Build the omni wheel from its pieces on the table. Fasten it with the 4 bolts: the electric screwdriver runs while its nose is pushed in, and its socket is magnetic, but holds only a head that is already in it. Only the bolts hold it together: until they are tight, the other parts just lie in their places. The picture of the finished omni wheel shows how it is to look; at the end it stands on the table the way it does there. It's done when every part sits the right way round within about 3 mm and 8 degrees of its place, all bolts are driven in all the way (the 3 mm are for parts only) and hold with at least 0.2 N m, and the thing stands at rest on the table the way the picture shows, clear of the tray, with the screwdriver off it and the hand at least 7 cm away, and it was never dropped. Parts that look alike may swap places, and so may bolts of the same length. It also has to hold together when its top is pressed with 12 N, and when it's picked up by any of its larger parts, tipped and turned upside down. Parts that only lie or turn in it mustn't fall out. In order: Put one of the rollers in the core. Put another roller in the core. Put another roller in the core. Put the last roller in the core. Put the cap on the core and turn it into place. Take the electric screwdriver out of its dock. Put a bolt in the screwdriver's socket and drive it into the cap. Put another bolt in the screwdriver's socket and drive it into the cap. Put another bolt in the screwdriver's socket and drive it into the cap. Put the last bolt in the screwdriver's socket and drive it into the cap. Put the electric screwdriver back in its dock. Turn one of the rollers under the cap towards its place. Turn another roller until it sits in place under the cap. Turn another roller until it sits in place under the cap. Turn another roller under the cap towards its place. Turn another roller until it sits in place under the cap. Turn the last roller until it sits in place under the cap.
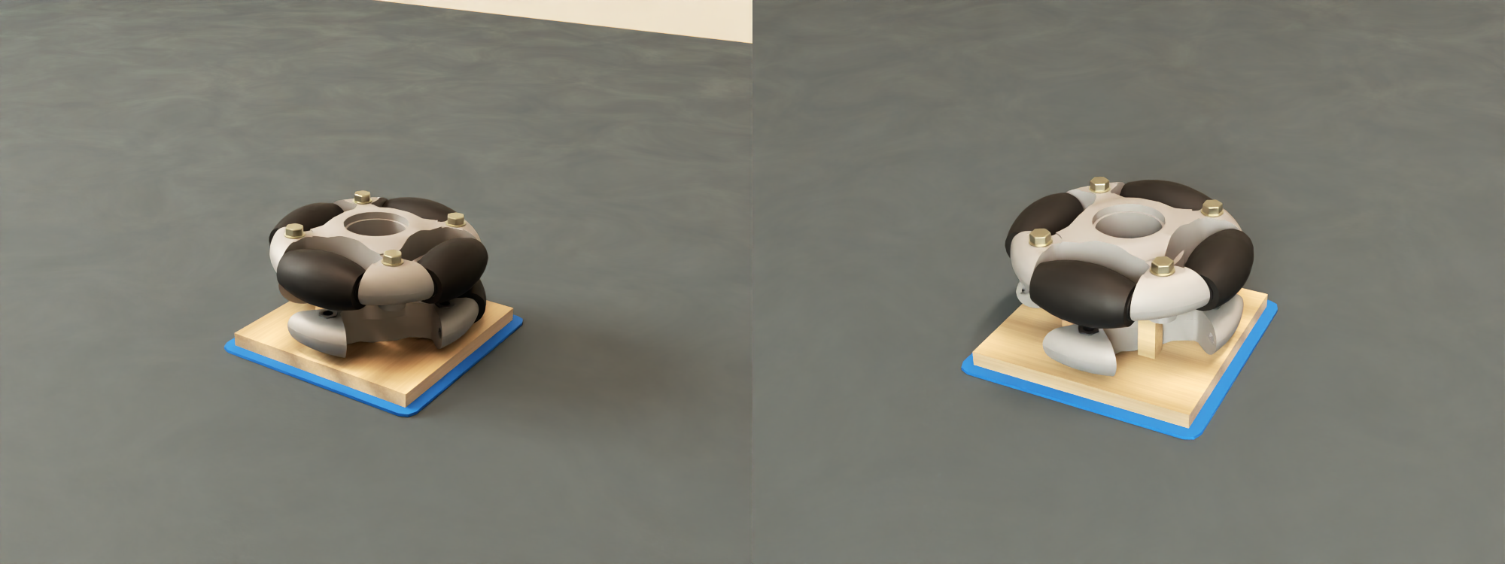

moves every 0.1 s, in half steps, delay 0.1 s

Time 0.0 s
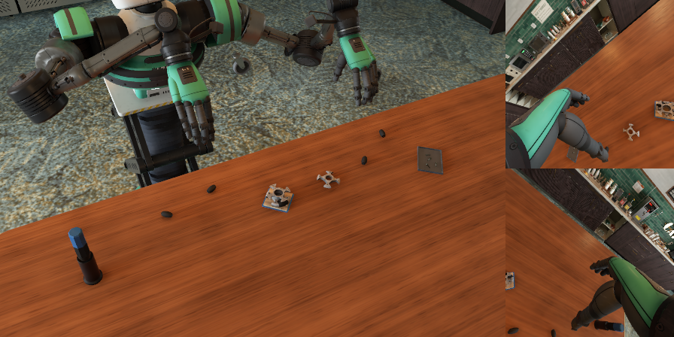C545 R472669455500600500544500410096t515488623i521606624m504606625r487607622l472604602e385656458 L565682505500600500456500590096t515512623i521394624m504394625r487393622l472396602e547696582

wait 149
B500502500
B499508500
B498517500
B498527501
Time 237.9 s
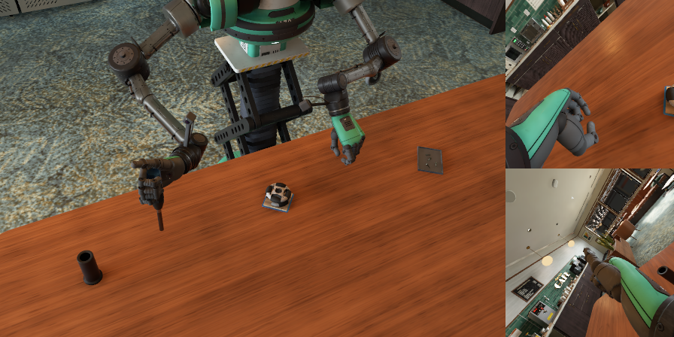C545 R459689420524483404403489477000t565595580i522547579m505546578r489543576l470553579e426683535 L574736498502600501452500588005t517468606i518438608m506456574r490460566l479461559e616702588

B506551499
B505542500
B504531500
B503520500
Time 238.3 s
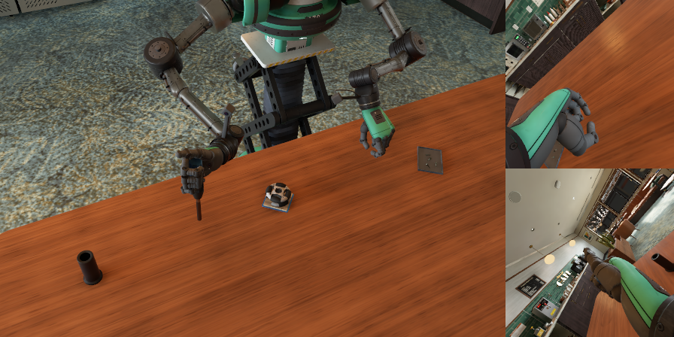C545 R479688427524483404403489478000t565595580i522547579m505546578r489543576l470553579e443683541 L593736505501600501452500588005t517468606i518438608m506456574r490460566l479461559e634702594

hold
hold
hold
hold
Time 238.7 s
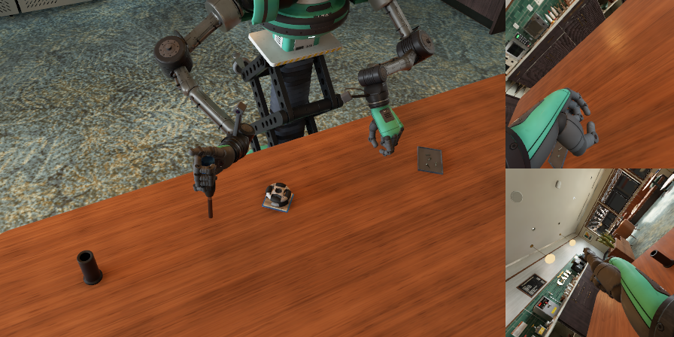C545 R481689428524483404403489478000t565595580i522547579m505546578r489543576l470553579e445683541 L596736505502600501452500588005t517468606i518438608m506456574r490460566l479461559e636702594

hold
hold
hold
hold
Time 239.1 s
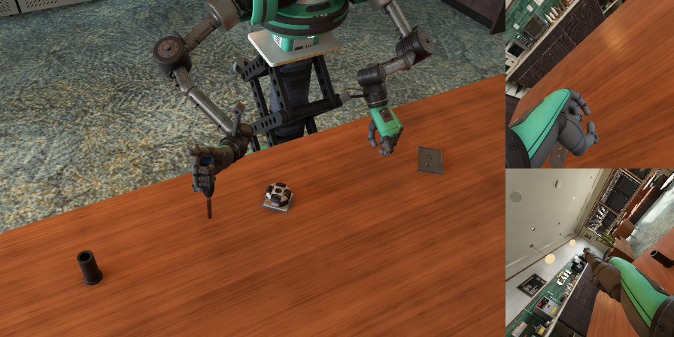C545 R482689428524483404403489478000t565595580i522547579m505546578r489543576l470553579e445683541 L596736506502600501452500588005t517468606i518438608m506456574r490460566l479461559e636702594

hold
hold
hold
hold
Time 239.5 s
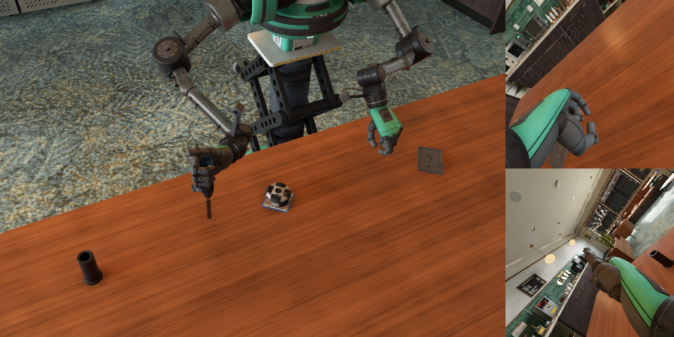C545 R481689428524483404403489478000t565595580i522547579m505546578r489543576l470553579e445683541 L596736506502600501452500588005t517468606i518438608m506456574r490460566l479461559e636702594

hold
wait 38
R502498502 L502500502t500498500i500502500
R515502508503496494500 L511500511497490506500t500498499i500502499
R532508516504490487500 L525504519492480515500t501492496i501508496m500500498r500499498l500499499
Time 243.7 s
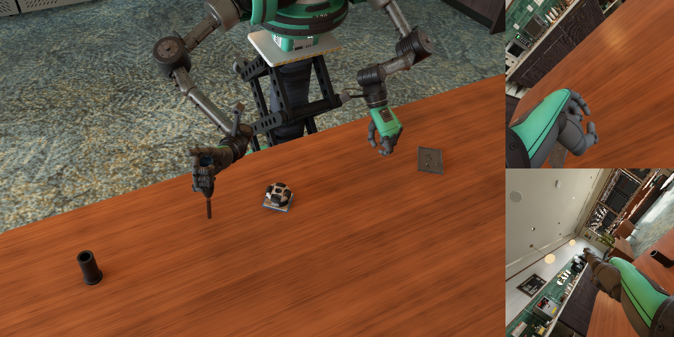C545 R482689428524483404403489477000t565595580i522547579m505546578r489543576l470553579e445683542 L596736506501600501451500587004t517467606i518439608m506456574r490460566l479461559e636702595

R554516527507486479500 L531516522498480529500t502485492i503514492m500500497r500500497l500500498
R569522533509482475500 L533530520507488539500t503479487i504519487m500500497l500500497
R577526536510480470500 L528544514514498549500t503481489i504516490m500500497r500500497l500500497
R579530536510478468500 L523556507517504556500i503515491m500500497r500500497
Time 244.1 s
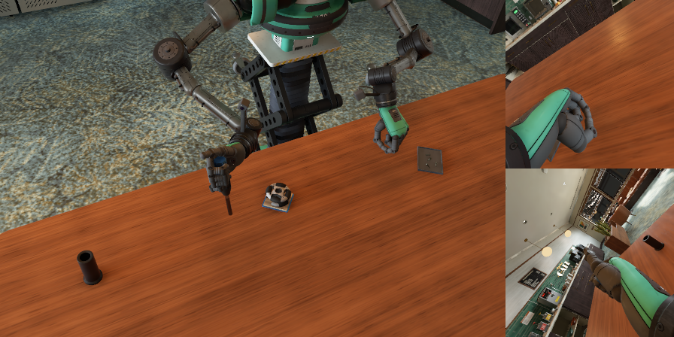C545 R494693434532483407406507467000t565595580i522547579m505546578r489543576l470553579e445685543 L601741510478598501443486581000t518458603i520447603m506456571r490460563l479461557e640706605

R582534538510478468500e510520503 L523562503520506560500t503482488i503516490m500500497r500500497l500499498
R582530540510478470500 L523562503520506560500t503480486i504518488m500500497r500500497l500499498
R582528540510478470500 L518558502520506558500i504519487m500500497l500499498
R582530538510478468500 L510550499517506556500t503479485m500500497r500499497l500499498
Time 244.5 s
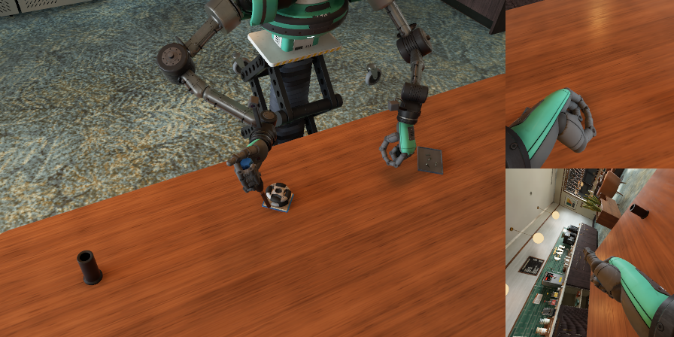C545 R511700442542481411417530454000t565595580i522547579m505546578r489543576l470553579e448691543 L604753511440578516460453579000t518457604i519447606m506456567r490460559l479460554e639708607

R579530536510478468500 L495530491511504537500t504479484i505520486m500500497l500499498
R579528536510476470500e519524504 L482508484504502514500t504478483i505520485l500499498
R580528538510476470500 L482496488i505521484m500499498r499499499
R582528538510478468500 Lt504477482r499499499
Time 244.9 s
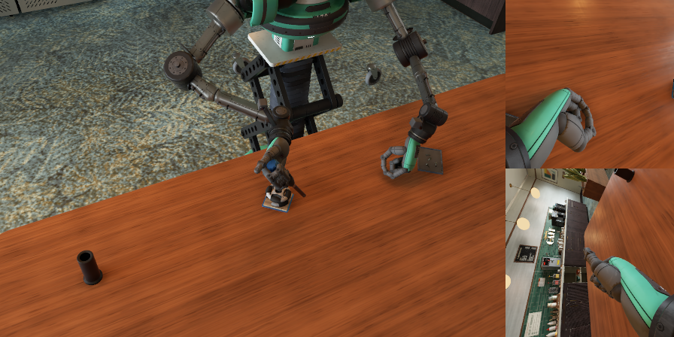C545 R529706450552476418435551444000t565595580i522547579m505546578r489543576l470553579e453697545 L602758509425562523474440576000t518458605i519448607m506456564r490459557l479459552e635708603

R584528537510478468500e529532504 Lm500499499
R583528536510478470500 Lr500499499
R583530534510478470500 Li505521483r500499499
R581530536510478470500
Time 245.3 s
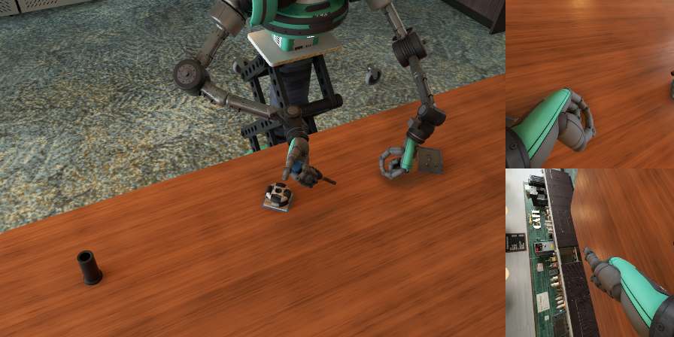C545 R547713458557469424458568440000t565595580i522547579m505546578r489543576l470553579e460705546 L602758509425562523473441576000t518457606i519448607m506455563r490458556l478458551e635708603

R582530540510476468500e534532510
R582532542510478470500
R576540539509482475500
R569548535508486481500
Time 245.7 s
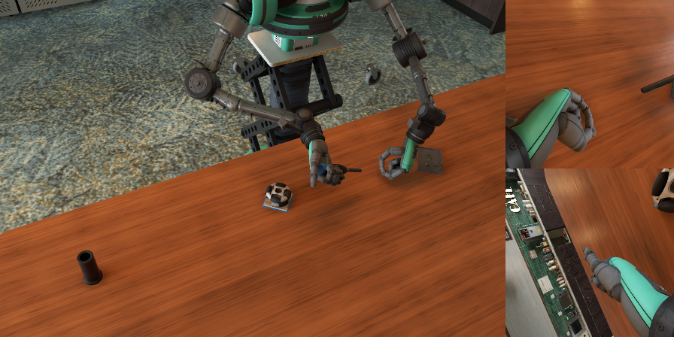C545 R565719466561460431484579440000t565595580i522547579m505546578r489543576l470553579e468713550 L602758509425563523473441576000t518457606i519448607m506455563r490457556l478458551e636709603

R553546531
R538538527502496498500e530518510
R529526524
R525514519
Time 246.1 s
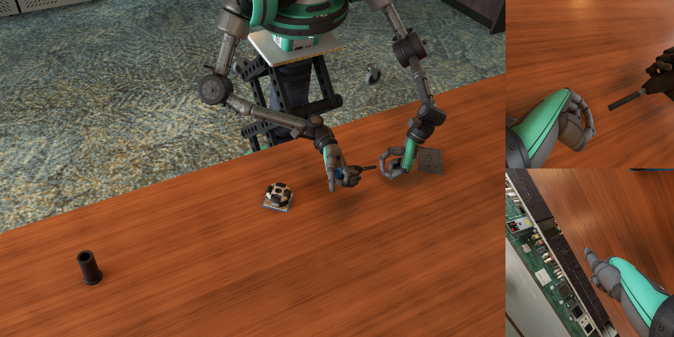C545 R575729473562458434492580441000t565595580i522547579m505546578r489543576l470553579e475718553 L602758509425563523473441576000t518457606i519448607m506455563r490457556l478458551e636709603

R516506512
hold
R500500500
R498498500502500500500
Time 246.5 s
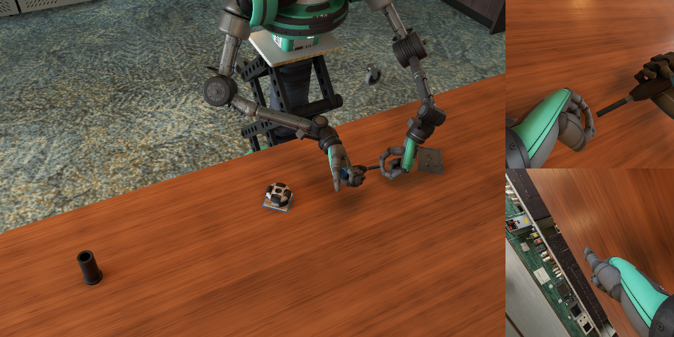C545 R578730475562458434492580441000t565595580i522547579m505546578r489543576l470553579e477719553 L602758509425563523473441576000t518457606i519448607m506455563r490457556l478458551e636709603

R500498500
hold
hold
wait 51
L500498500491494493500
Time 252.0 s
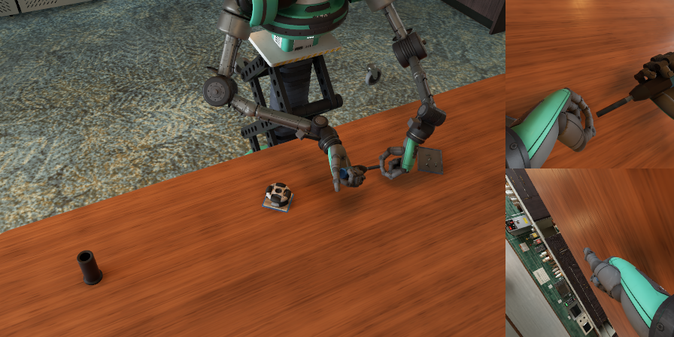C545 R578730475562458434492581441000t565595580i522547579m505546578r489543576l470553579e477719553 L602758509425563523473441576000t518457606i519448607m506455563r490457556l478458551e636709603

L500496502478488483500
L499496506469484476500
L499496506462480473500
L499496506460478471500
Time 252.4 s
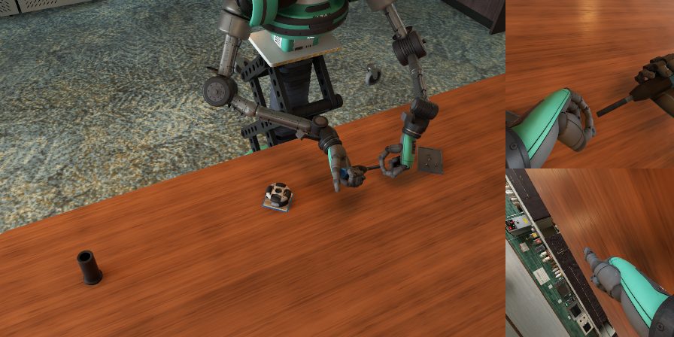C545 R578730475562458434492581441000t565595580i522547579m505546578r489543576l470553579e477719553 L602758509433574504459458581000t518457606i519448607m506455563r490457556l478458551e638712614

L497498504460480471500
L495498505462480471500
L495500505462480471500
L497500504464482474500e462528545
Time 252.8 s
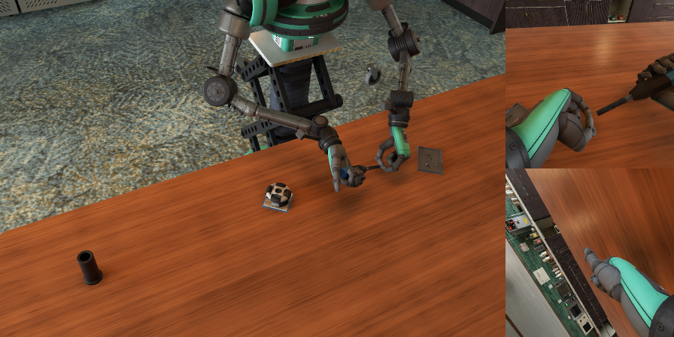C545 R578730475562458434492581441000t565595580i522547579m505546578r489543576l470553579e477719553 L603757509453584473441493581000t518457606i519448607m506455563r490457556l478458551e634718626

L497500504469484478500
L498500502482490486500
L498502500493496495500
hold
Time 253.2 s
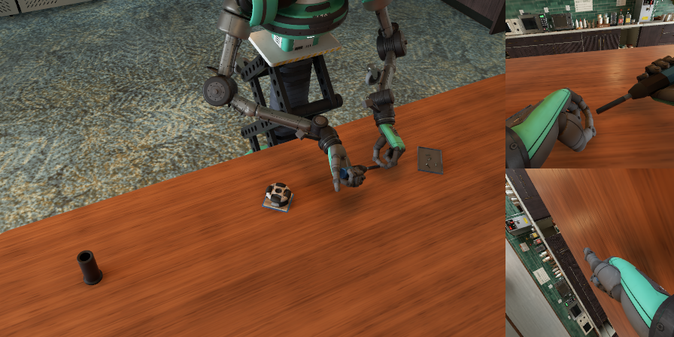C545 R578730475562458434492581441000t565595580i522547579m505546578r489543576l470553579e477718553 L603757508467583454435515574000t518457606i519448607m506455563r490457556l478458551e628721631

hold
hold
hold
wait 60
L504494503504498501500
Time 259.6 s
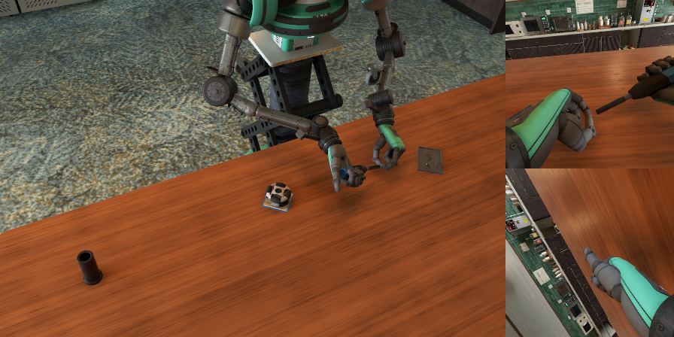C545 R578730475562458434492581441000t565595580i522547579m505546578r489543576l470553579e477718553 L603757508467583454435515574000t518457606i519448607m506455563r490457556l478458551e628721631

L515484510513498504500
L528472514521504503500
L540464515524514499500
L544464510523528493500
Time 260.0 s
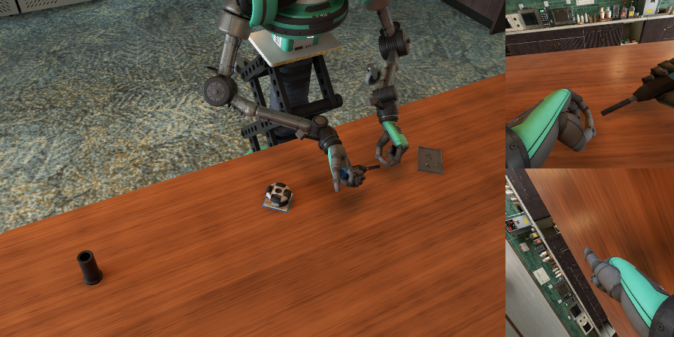C545 R578730475562458434492581441000t565595580i522547579m505546578r489543576l470553579e477718553 L607754511465586464436506576000t518457606i519448607m506455563r490457556l478458551e635717629

L539468505516544484500
L533472502511556478500
L532474498509560475500
L534476498509560475500
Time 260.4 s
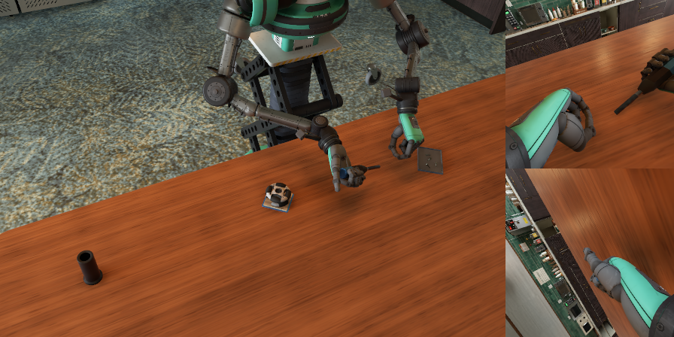C545 R578730475562458434492581441000t565595580i522547579m505546578r489543576l470553579e477718553 L614748513468594485464503593000t518457606i519448607m506455563r490457556l478458551e648706624

L534480498509560475500
L536486499507560477500t504478483i505520484
L541492503502562482500t503486490i503513491m500501504r500500503l500501501
L547498506496564486500t500499497i500501498m500501509r500501504l501502506
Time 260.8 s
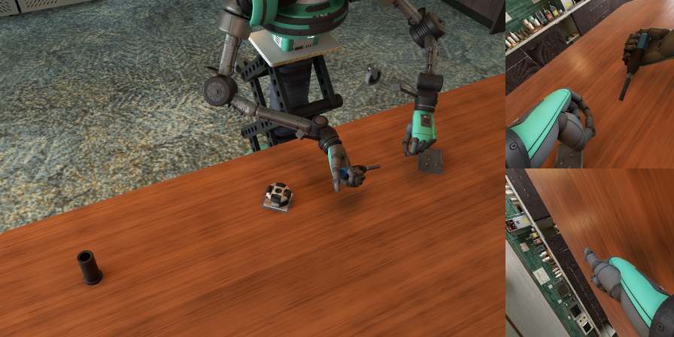C545 R578730475562458434492581441000t565595580i522547579m505546578r489543576l470553579e477718554 L622745513482598501508500600000t518457606i519448607m506455563r490457556l478458551e654697619

L549502508493564491500t500506501i499494501m500501510r500502508l500502505
L550506510493564491500t500505501i499495501r500501504
L550510512493564491500t500507501i499494501m500501503l500500502
L550512512495564491500m500500502r500500502
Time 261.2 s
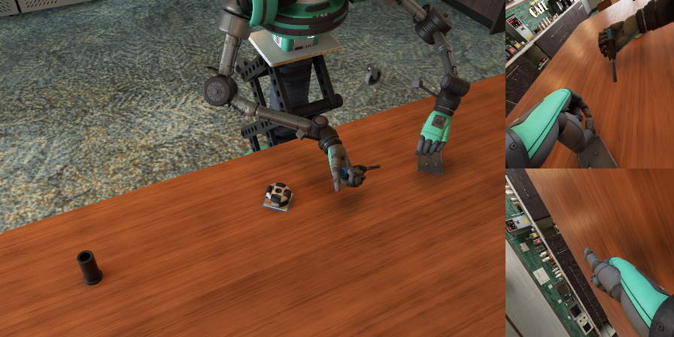C545 R578730475562458434492581441000t565595580i522547579m505546578r489543576l470553579e477718554 L633746515491600503552502585000t518462606i519444608m506456573r490459563l478461556e656694616

L550512512494564489500t500505500i499496500l500500502
L546514512493556491500l500500502
L531524508495538495500i500498500r500500502
L517524504497520496500
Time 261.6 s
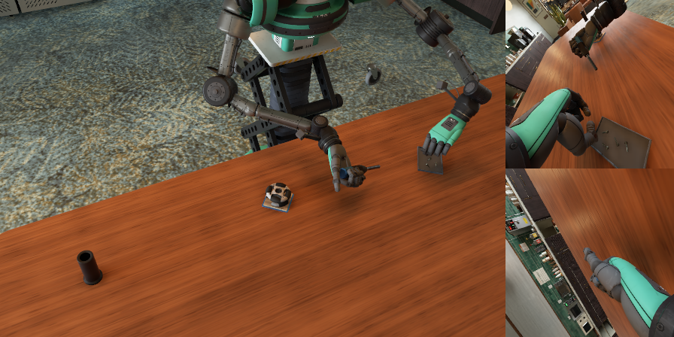C545 R578730475562458434492581441000t565595580i522547579m505546578r489543576l470553579e477718553 L643749517498600500582502557004t517467606i518439608m507457574r490459564l478461558e654693609

L506514503499508496500i500499500l501500501
hold
Lr500501500
L500500500500500500500
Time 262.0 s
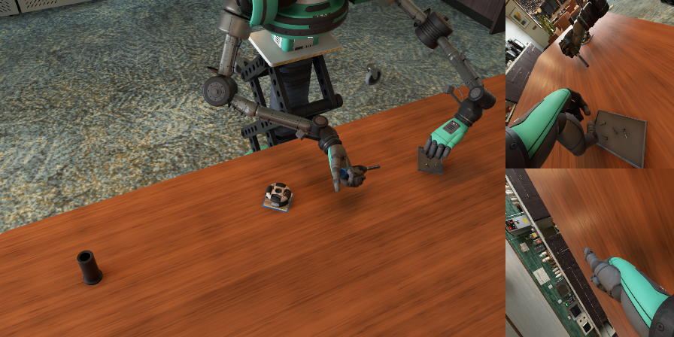C545 R578730475562458434492581441000t565595580i522547579m505546578r489543576l470553579e477718553 L645752518500600499586500552005t517467606i518438608m507457574r490459566l479461560e653693608

hold
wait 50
Li500501500
L500508500500498500500
L500522500500494500500t500499500
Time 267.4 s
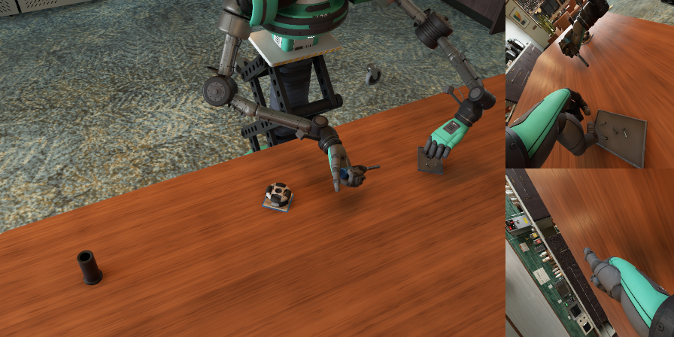C545 R578730475562458434492581441000t565595580i522547579m505546578r489543576l470553579e477718553 L645752518500600499585500552005t517468606i518439608m507457574r490460566l479461560e653693608

L500536500500490500500t500498499i500502499
L500546502500488500500t500495498i500504498m500500497r500499498l500500498
L502542502500490500500t500499500i500501500m499500500r500499500l500501500
L502532502500492500500t500501501i500499501m500500501r500500501
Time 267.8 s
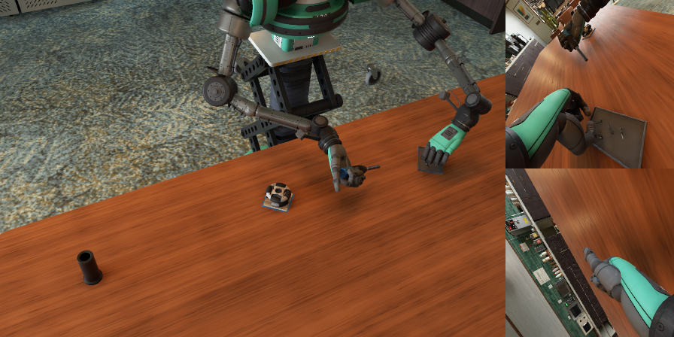C545 R578730475562458434492581441000t565595580i522547579m505546578r489543576l470553579e477718553 L645761518500600500581500558000t518464605i518441607m506457573r490459565l479461559e651696609

L500522500m500500502l500500501
L500518502
L500512502
hold
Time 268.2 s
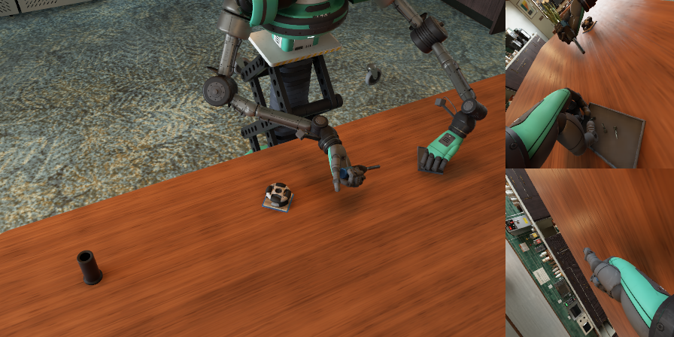C545 R578730475562458434492581441000t565595580i522547579m505546578r489543576l470553579e477718553 L645765518500600500580500560003t517467607i518440608m506457574r490460566l479461560e650698608

hold
hold
hold
hold
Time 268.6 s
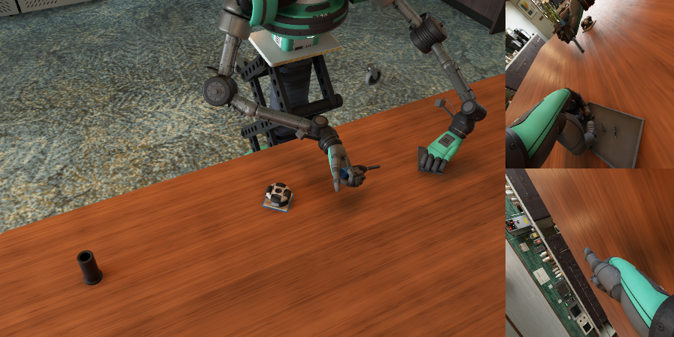C545 R578730475562458434492581441000t565595580i522547579m505546578r489543576l470553579e477718554 L645765518500600500580501560003t517467607i518440608m506457574r490460566l479461560e650698608

Lt500495500i500505500
L498502500
hold
L500504502i501505500
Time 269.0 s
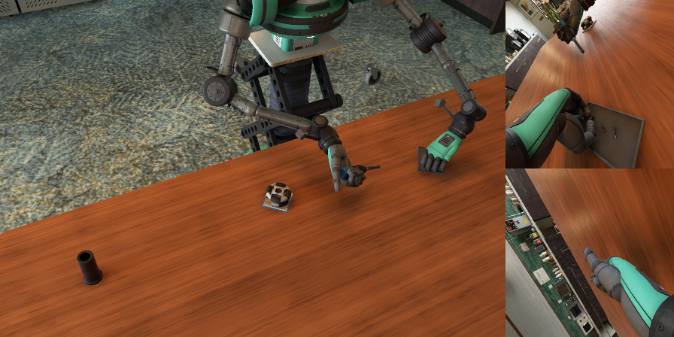C545 R578730475562458434492581441000t565595580i522547579m505546578r489543576l470553579e477718553 L645765518500600499580501560000t517463607i518443608m506457574r490460566l479461560e650698608

Lt500499500i501505500
Lt500499500i501505500
Lt500497500
Lt500500499i500501499
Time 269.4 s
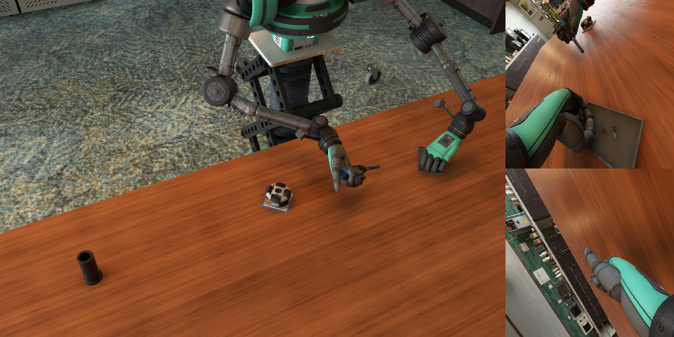C545 R578730475562458434492581441000t565595580i522547579m505546578r489543576l470553579e477718554 L645765518500600500580501560000t518461607i519448608m506457574r490460566l479461560e650698608

Lt500497498i500503498m500500498r500500498l500500499
Lm500500497r500500497l500500497
Lt501496498i501504498m500500497
Lt501495497m500500497r500500497
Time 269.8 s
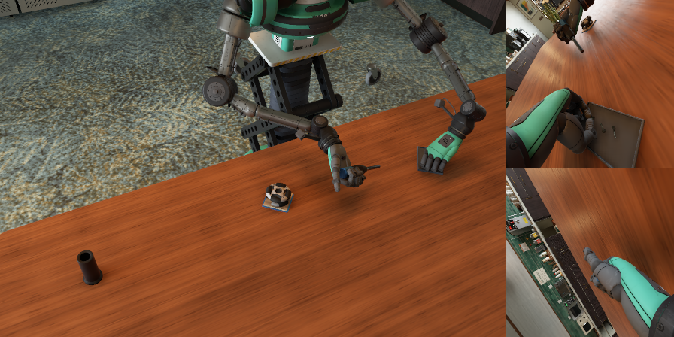C545 R578730475562458434492581441000t565595580i522547579m505546578r489543576l470553579e477718553 L645765518500600500580500560000t517461606i519448607m506457572r490460564l479461558e650698608

Li501505498m500500497r500500497l501499498
Lt501494497i501505497m500500497l501499498
Lm500500497r500500497l501499498
Lt500496498i500503498m500500497l500500498
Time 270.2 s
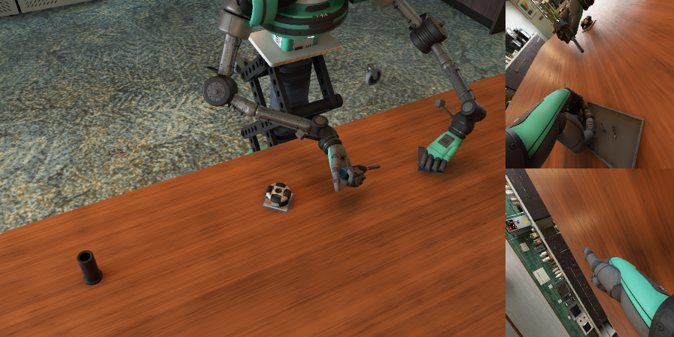C545 R578730475562458434492581441000t565595580i522547579m505546578r489543576l470553579e477718553 L645765518500600500580500560000t518461606i520448607m507456569r490460561l479460555e650698608

Lm500500497r500499498l500500498
Lm500499498l500499499
Lm500499500r500498499
Lm500500501
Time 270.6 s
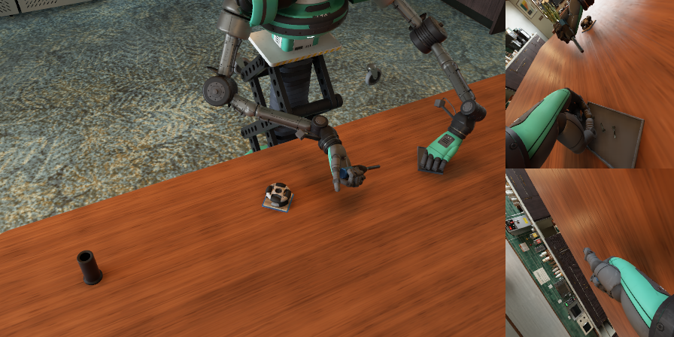C545 R578730475562458434492581441000t565595580i522547579m505546578r489543576l470553579e477718553 L645765518500600500580500560000t518461606i519448607m507456566r490459559l479459553e650698608

L500500500r500499500l500500501
L500498500
L500492500l500501501
L500488500i501504498e508490503
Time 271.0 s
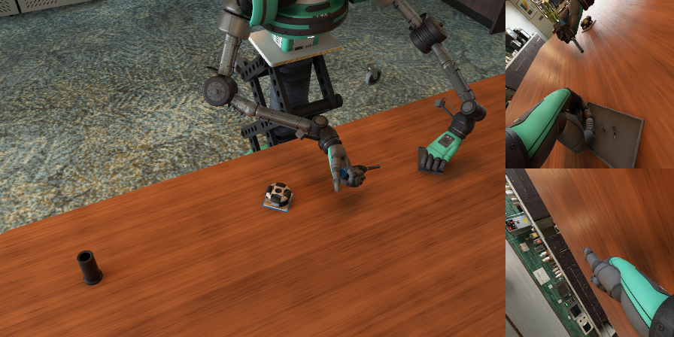C545 R578730475562458434492581441000t565595580i522547579m505546578r489543576l470553579e477718553 L645765518500600500580500560000t518461606i519448607m507456567r490458559l479459554e650698609

L500482500i501505498m500500499l500500499
L500478500t501495498i501505497r499500499
L498480500i501506496m500499498r499499498l500499498
Lt501494497m500499498l500499498
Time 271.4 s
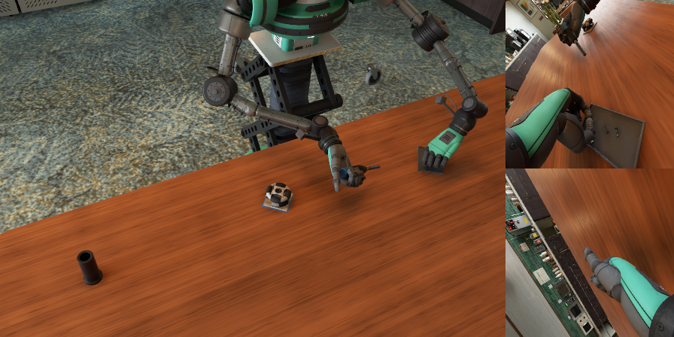C545 R578730475562458434492581441000t565595580i522547579m505546578r489543576l470553579e477718553 L645761518500600500580500560000t518461606i519448608m507456565r490458558l478459553e652696609

Lm500499498r500499498
hold
L500498500m500500499
hold
Lm500500499
L498500500500498500500i502507496
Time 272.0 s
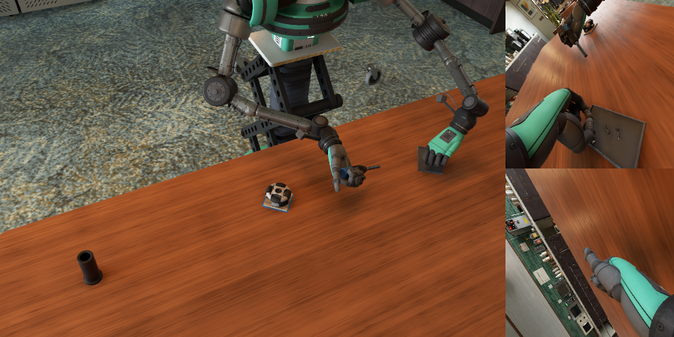C545 R578730475562458434492581441000t565595580i522547579m505546578r489543576l470553579e477718554 L645761518500600500580500560000t518461606i519448608m507455563r490457556l478458551e652696609

L488498498502484502500t501492496i502509495
L473496495504468503500t501491495i501509494
L459494493505454505500
L451494492505444509500
